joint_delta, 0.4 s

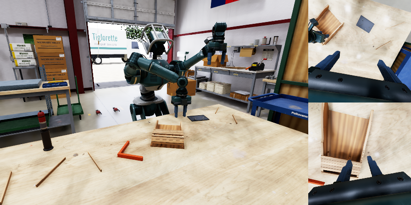R joints 113 15 -127 79 -60 67 62, 522 -87 139, -1 0 -100, 19 98 0, 44. L joints 126 26 -95 60 -66 115 -141, 505 191 446, 0 0 -100, 0 100 0, 110. Torso joints 335. Base. Camera 1262 -670 512, -84 45 -30, 47 88 1

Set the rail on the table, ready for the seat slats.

R425473507426465484696500 L501500500499500501500500
